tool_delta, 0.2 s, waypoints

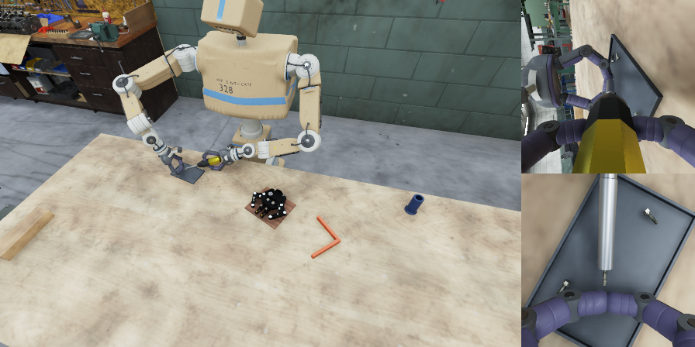R -435 904 866, 34 94 -1, -3 0 -100, 0, tips 0 -7 130, 0 4 130. L -306 850 865, -95 32 2, 32 95 -1, 28, tips 0 24 130, 0 -21 130. Base. Camera 916, -3 73 68, 100 5 0

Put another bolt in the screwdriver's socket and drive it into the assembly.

Rt500502498i500499500 L500500500500500500485t500484492i500523487 B500500500
